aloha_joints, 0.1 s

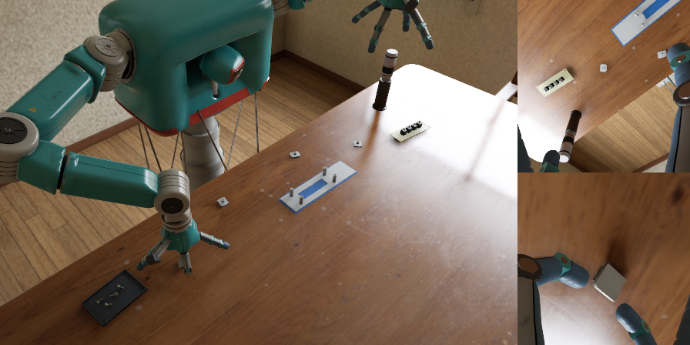R joints 66 79 -84 117 -99 66 81, 387 -349 18, 0 1 -100, -89 45 0, 35, tips 0 -25 111, 96 0 108, 0 24 111, -96 0 109. L joints 103 57 -57 86 -72 116 -31, 462 227 384, 0 1 -100, 3 -100 -1, 126, tips 0 73 123, 96 0 108, 0 -73 123, -96 0 108. Torso joints 379. Base. Camera 917 -643 816, -52 52 -67, 70 71 1
[1.789, 0.999, -0.998, 1.506, -1.256, 2.020, -0.537, 1.00, 0.000, 0.073, 0.123, 0.096, 0.000, 0.108, 0.000, -0.073, 0.123, -0.096, 0.000, 0.108, 1.160, 1.373, -1.465, 2.047, -1.727, 1.154, 1.420, 0.28, 0.000, -0.025, 0.111, 0.096, 0.000, 0.108, 0.000, 0.024, 0.111, -0.096, 0.000, 0.109, 0.379, 0.000, 0.000, 0.000]

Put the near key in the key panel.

[1.789, 0.999, -0.998, 1.506, -1.256, 2.020, -0.537, 1.00, 0.000, 0.073, 0.123, 0.097, 0.000, 0.108, 0.000, -0.073, 0.123, -0.097, 0.000, 0.108, 1.142, 1.372, -1.471, 2.041, -1.741, 1.139, 1.424, 0.28, 0.000, -0.025, 0.111, 0.097, 0.000, 0.108, 0.000, 0.024, 0.111, -0.096, 0.000, 0.109, 0.379, 0.000, 0.000, -0.001]
